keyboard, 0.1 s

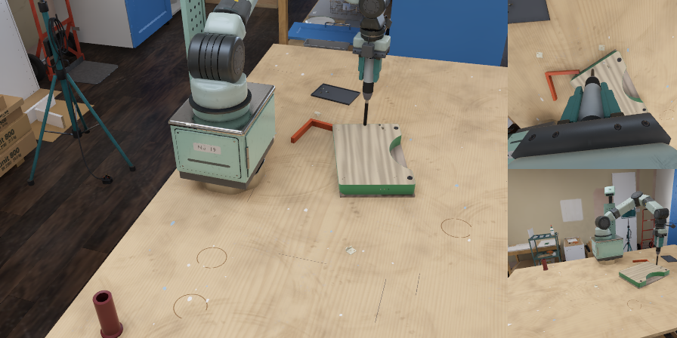R 302 779 1528, 0 100 0, 90 0 -43, 32. Camera 1749, -3 58 81, 100 5 0

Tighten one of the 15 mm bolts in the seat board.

> x31
